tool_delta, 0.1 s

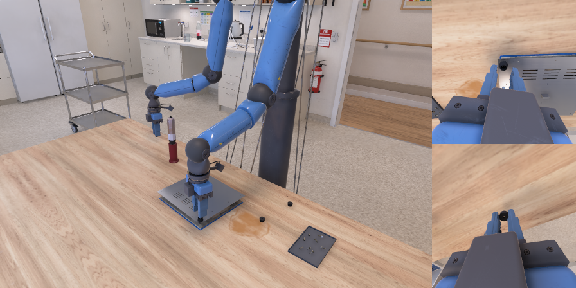R -323 639 1446, 0 100 0, -52 0 86, 18. L -54 619 769, 0 100 0, -51 0 86, 27. Base. Camera 694, 0 44 90, 100 0 0

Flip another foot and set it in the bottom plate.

R500500496500500500482 L500502497498500500500 B500500500
